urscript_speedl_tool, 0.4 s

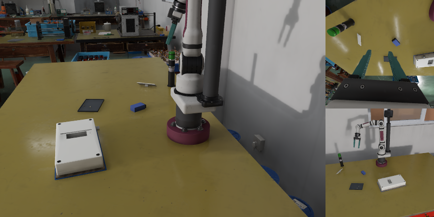R 31 227 1286, -30 94 17, -18 12 -98, 51. Camera 1303, 0 41 91, 100 0 0

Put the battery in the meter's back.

speedl(in_tool([-0.057, 0.166, 0.088, -0.26, 0.29, -1.00]), a=5)
rq_move(93)
